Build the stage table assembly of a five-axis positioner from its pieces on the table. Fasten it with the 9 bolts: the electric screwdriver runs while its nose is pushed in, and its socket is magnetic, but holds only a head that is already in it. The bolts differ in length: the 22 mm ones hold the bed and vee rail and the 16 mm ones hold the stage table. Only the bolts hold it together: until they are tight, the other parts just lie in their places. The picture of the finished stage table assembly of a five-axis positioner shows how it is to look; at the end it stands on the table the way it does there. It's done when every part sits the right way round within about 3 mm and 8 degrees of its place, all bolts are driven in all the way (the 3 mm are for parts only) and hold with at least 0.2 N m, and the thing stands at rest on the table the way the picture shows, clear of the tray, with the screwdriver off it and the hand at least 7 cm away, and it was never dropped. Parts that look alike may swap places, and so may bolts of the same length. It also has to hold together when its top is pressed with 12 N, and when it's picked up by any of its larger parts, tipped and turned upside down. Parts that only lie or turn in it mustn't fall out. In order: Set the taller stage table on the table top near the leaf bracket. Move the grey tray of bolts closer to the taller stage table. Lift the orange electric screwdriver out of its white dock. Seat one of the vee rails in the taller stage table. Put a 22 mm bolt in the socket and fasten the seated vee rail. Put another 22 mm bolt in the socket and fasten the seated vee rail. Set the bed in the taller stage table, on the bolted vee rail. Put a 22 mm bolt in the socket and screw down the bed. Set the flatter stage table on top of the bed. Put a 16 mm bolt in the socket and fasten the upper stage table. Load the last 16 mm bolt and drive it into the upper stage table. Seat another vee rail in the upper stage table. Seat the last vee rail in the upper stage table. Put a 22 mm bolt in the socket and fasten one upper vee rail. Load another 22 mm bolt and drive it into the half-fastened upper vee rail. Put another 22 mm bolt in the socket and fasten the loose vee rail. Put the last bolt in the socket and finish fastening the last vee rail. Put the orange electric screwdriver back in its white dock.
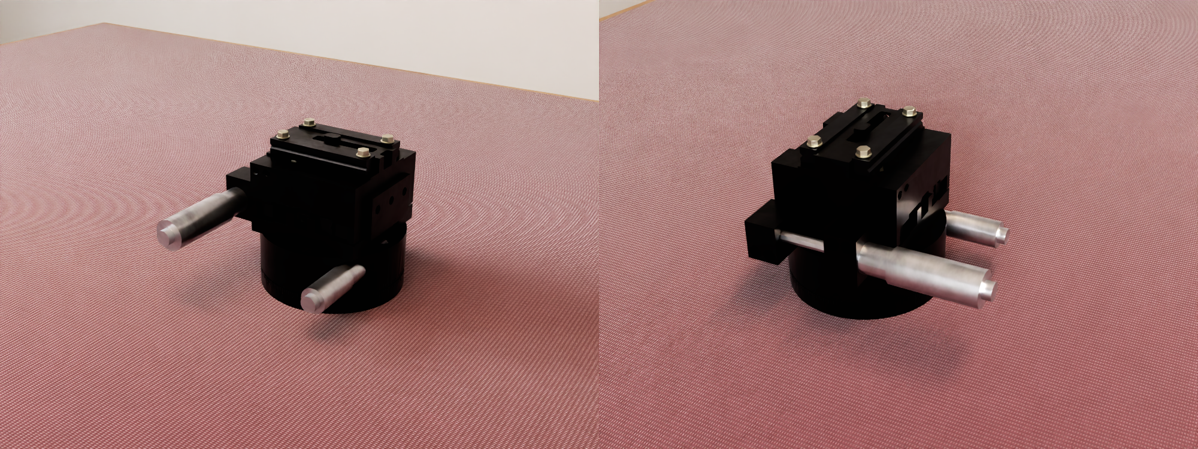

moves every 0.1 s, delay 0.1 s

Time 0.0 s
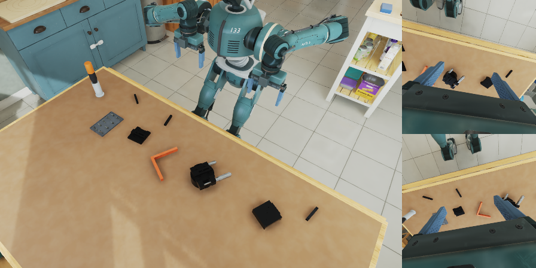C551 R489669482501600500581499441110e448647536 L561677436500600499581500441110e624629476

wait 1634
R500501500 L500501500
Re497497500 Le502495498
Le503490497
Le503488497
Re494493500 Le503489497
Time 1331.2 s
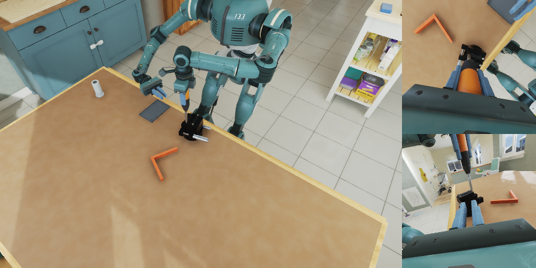C551 R456726490568502426426499432013e438707600 L484699456501600500529499596035e559654450

L500499500
hold
hold
hold
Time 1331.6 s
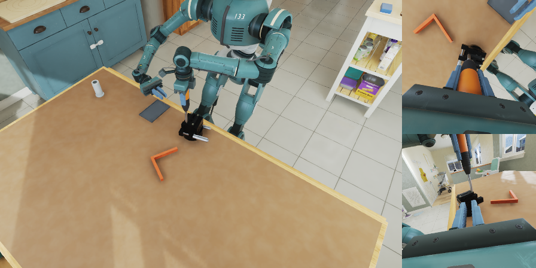C551 R456726490568502426426499432013e438707600 L484700456501600500529499596035e559654450

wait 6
L500500500
L500502501
L500504501
L500505500
hold
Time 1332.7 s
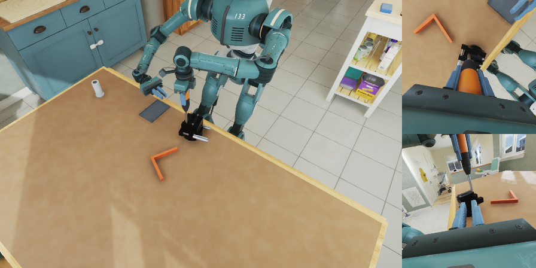C551 R456726490568502426426499432013e438707600 L484700456501600500529500596035e559654450

L500505500
hold
L500505500
hold
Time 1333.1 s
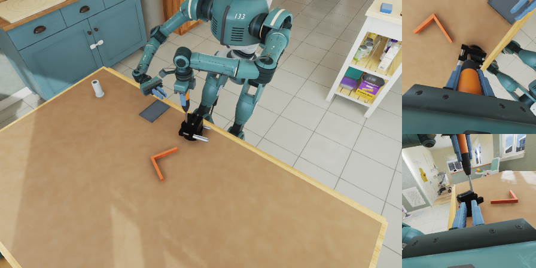C551 R456726490568502426426499432013e438707600 L484700456501600500529500596035e559655450

L500505500
hold
L500505501
L500506501
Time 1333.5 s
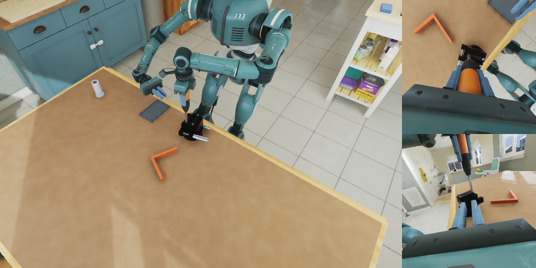C551 R456726490568502426426499432013e438707600 L484701456501600500529500596035e559655450

hold
L499505500
L500505499
hold
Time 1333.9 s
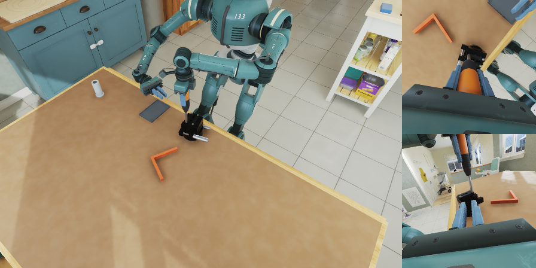C551 R456726490568502426426499432013e438707600 L484701456501600500529500596035e558655450

L500506500
hold
hold
hold
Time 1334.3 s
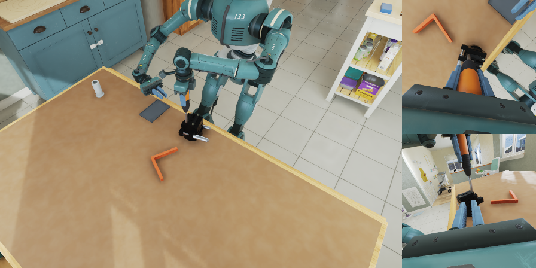C551 R456726490568502426426499432013e438707600 L484701456501600500529500596035e559655450

hold
L500506500
hold
hold
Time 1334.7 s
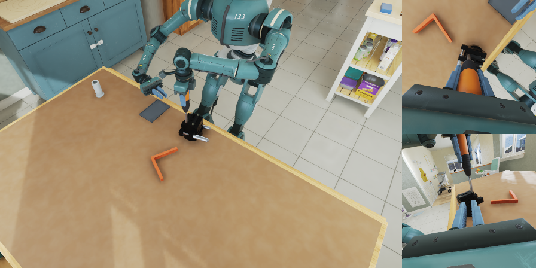C551 R456726490568502426426499432013e438707600 L484701456501600500529500596035e559655450

hold
L500506500
hold
L500506500
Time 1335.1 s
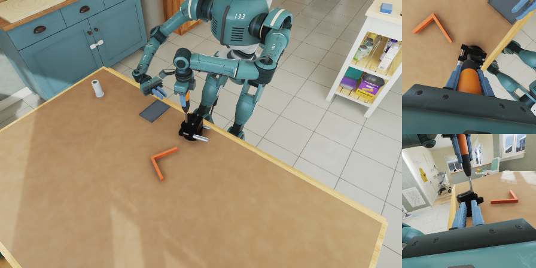C551 R456726490568502426426499432013e438707600 L484702456501600500529500596035e559655450

hold
L500506500
hold
L500506500
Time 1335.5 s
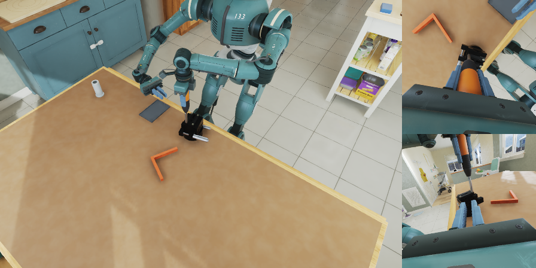C551 R456726490568502426426499432013e438707600 L484702456501600500529500596035e559655450

hold
L500506500
hold
L500506500
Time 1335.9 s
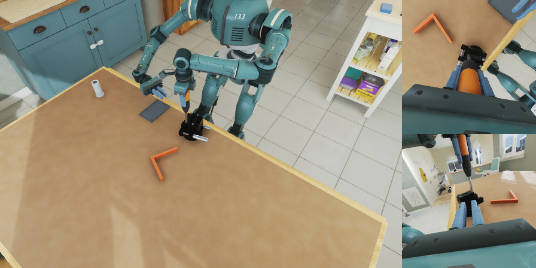C551 R456726490568502426426499432013e438707600 L484702456501600500529500596035e559655450

hold
L500506500
hold
L500507500
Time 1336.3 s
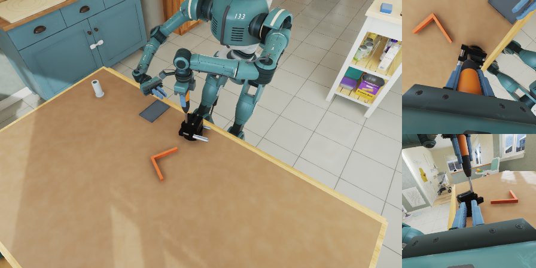C551 R456726490568502426426499432013e438707600 L484702456501600500529500596035e559655450

hold
L500506500
hold
hold
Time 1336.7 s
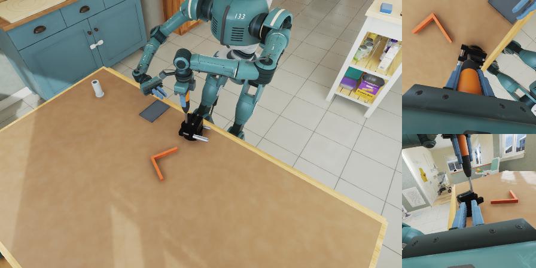C551 R456726490568502426426499432013e438707600 L484702456501600500529500596035e559656450

L500506500
hold
hold
L500507500
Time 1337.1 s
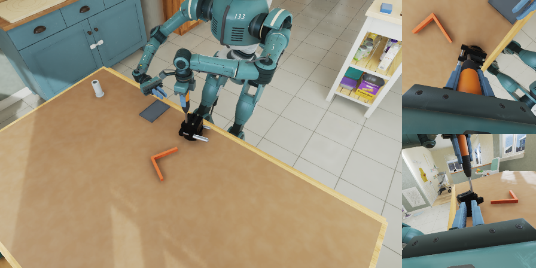C551 R456726490568502426426499432013e438707600 L484702456501600500529500596035e559656450

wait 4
Le501511500
Re500500500
Le501506499
hold
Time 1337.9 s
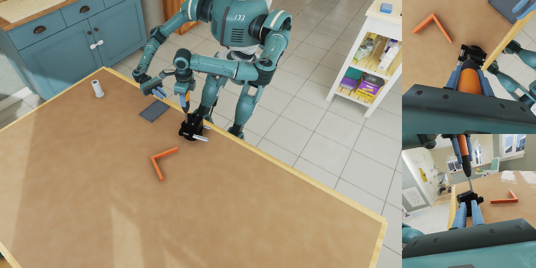C551 R456725490568502426426499432013e438708600 L484702456501600500529500596035e558657450

hold
hold
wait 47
L500506500
R498500506504500503500 L500500500
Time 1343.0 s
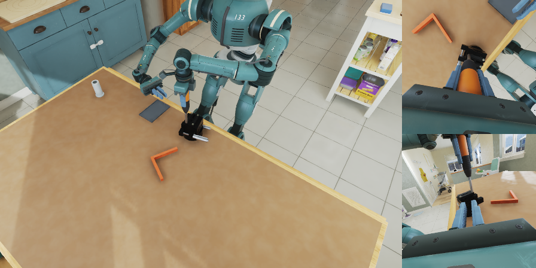C551 R456726490568502426426499432013e438708600 L484702456501600500529500596035e558657450

R495499514510501507500 L500492499
R491498524518501513500 L502486492500497500500
R489497532524501517500 L505481482500492500500
R488497539527502520500 L509485467499486500500
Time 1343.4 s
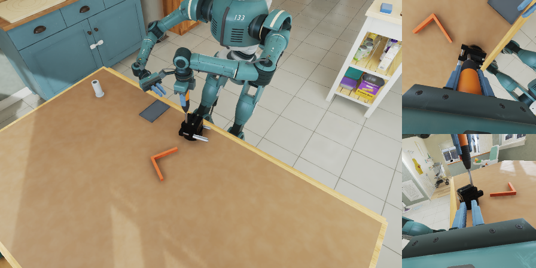C551 R453725497565526428425502433013e430693610 L484698453501600500526499597035e559655449

R488499543529502522500 L513494455500481500500
R487498544530502523500 L514500450500479500500
R486497545531502523500 L512500449499478501500
R486498544530503523500 L510500455499481501500
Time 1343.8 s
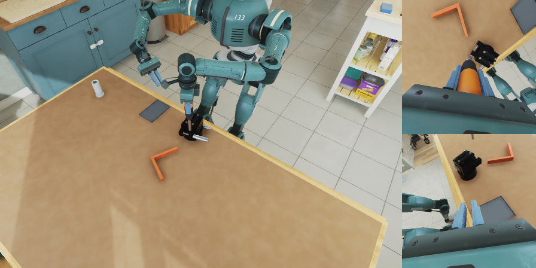C551 R448724516546572448422504437013e426674619 L490696434501600501497499600035e563654448

R486499543530504523500 L510500462499484500500
R488499538526504521500 L508500472499488500500
R490500532522503518500 L505499480500491500500
R492500525517502513500 L503499487500494500500
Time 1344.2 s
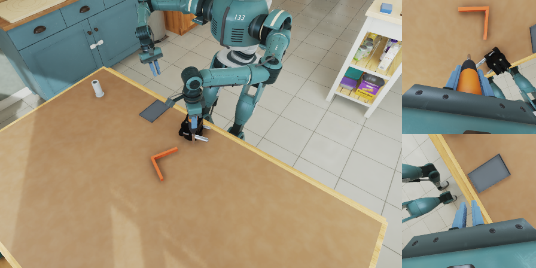C551 R443723531518596477418502443013e425670619 L493697420501600501477499597035e563654448

R495500517512501509500 L501499492499497500500
R497500511508501506500 L500499495499498500500
R498500507505500504500 L500498497
R499500505504500502500 L500498499500499500500
